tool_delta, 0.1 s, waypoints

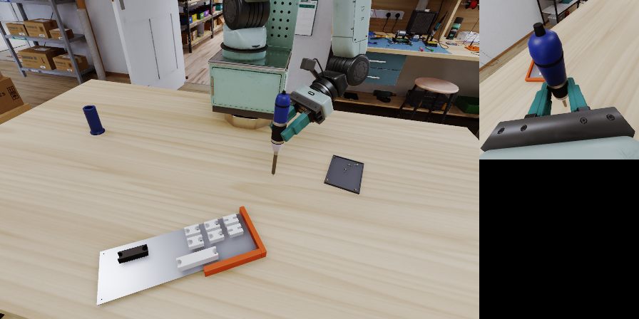R 109 310 517, -72 53 -45, -53 1 85, 32. Camera 1247, 2 61 79, 100 -3 0

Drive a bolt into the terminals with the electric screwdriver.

R541500561496500503468
